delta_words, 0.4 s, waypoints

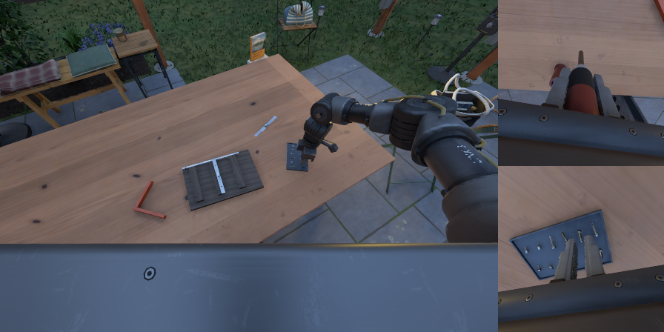R 238 713 445, 0 100 -1, -20 -1 -98, 12. L -558 489 26, 0 100 0, 94 0 34, 32. Base. Head 0 60. Camera 752, 0 87 50, 100 0 0

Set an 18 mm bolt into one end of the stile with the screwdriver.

R down 2 away 1 tipaway 0 close 4 L right 0 close 21 B500500500 E501500
